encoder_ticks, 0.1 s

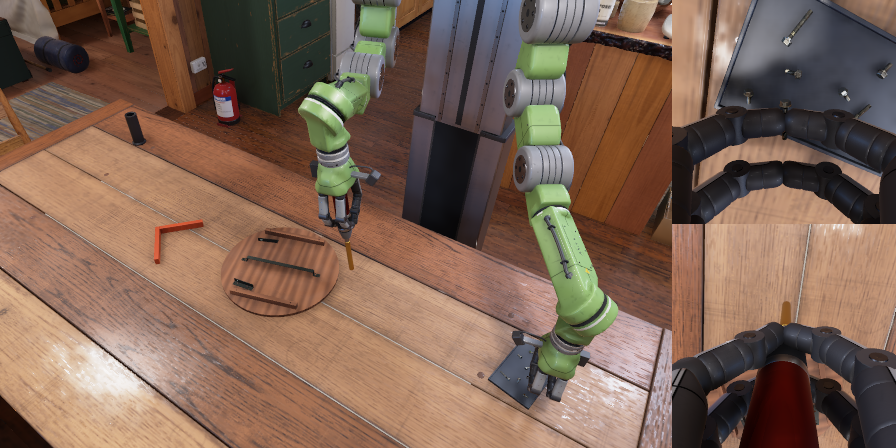R joints -19 -10 88 32 65 -143 70, 487 -19 1044, -5 13 -99, 99 15 -3, 0, tips 19 -6 146, 18 6 145, -18 10 146, -18 -11 146. L joints 35 0 44 38 31 -98 7, 447 445 790, 1 -2 -100, -98 -22 -1, 0, tips 18 6 131, 18 -6 131, -18 -6 130, -18 5 130. Torso joints 800. Base. Camera 1107 384 1710, -61 -42 -68, -56 83 0
1829,1937,3047,2417,2785,418,2848,0,19,-6,146,18,6,145,-18,10,146,-18,-11,146,2446,2048,2548,2480,2403,930,2132,0,18,6,131,18,-6,131,-18,-6,130,-18,5,130,800,0,0,2048

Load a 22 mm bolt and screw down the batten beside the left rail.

1828,1937,3057,2404,2781,421,2880,0,18,3,141,18,-7,139,-18,-5,139,-18,3,139,2441,2016,2589,2479,2480,884,2158,0,18,1,128,18,2,126,-18,2,126,-18,-3,125,800,0,0,2048
